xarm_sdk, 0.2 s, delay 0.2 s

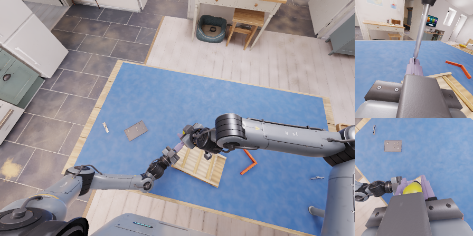R 377 16 332, 27 42 -86, 84 -54 0, 36. L 363 11 155, 84 -54 -7, -54 -84 0, 2. Base. Camera 215 12 932, 35 8 -93, 21 -98 0
right.set_servo_cartesian([377.2, 15.9, 332.1, 179.9, -30.2, 57.4])
right.set_gripper_position(330)
left.set_servo_cartesian([363.1, 11.0, 155.4, -178.4, -85.8, -34.1])
left.set_gripper_position(16)
base.move(0.0, 0.0, 0.0)

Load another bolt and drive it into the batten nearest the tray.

right.set_servo_cartesian([377.1, 15.4, 331.5, 179.8, -30.1, 57.4])
right.set_gripper_position(2)
left.set_servo_cartesian([363.9, 10.5, 165.0, -178.8, -86.3, -33.6])
left.set_gripper_position(0)
base.move(-0.1, -0.2, 0.0)
